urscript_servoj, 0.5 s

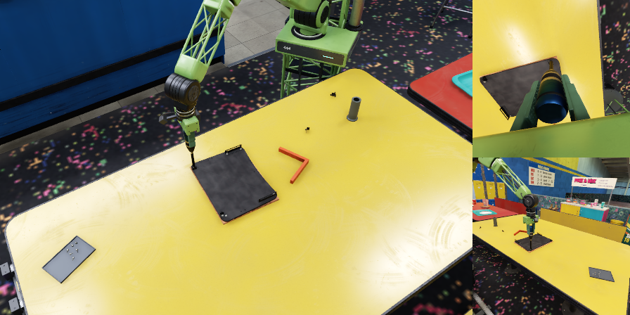R joints 9 49 81 0 49 29, 984 -153 918, 1 -1 -100, -61 -79 0, 36. Torso joints 630. Base. Camera 1854 472 1971, -61 -31 -73, -42 91 -3
servoj([0.1626, 0.8608, 1.4192, -0.0081, 0.8480, 0.5038])
rq_move(167)
set_torso([0.630])
set_base([0.000, 0.000, 0.0000])

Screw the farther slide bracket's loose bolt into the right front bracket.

servoj([0.1618, 0.8653, 1.4060, -0.0081, 0.8565, 0.5047])
rq_move(255)
